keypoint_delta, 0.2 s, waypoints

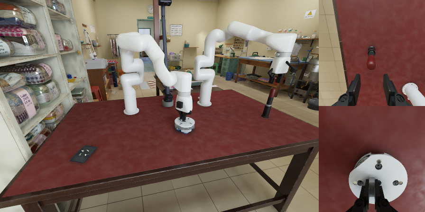R 144 445 822, 0 100 -1, 74 0 -67, 10. L 781 249 969, 0 100 0, -98 0 -21, 48. Camera 527, -1 41 91, 100 2 0

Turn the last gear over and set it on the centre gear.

R500501500507499493493499506 L500500500
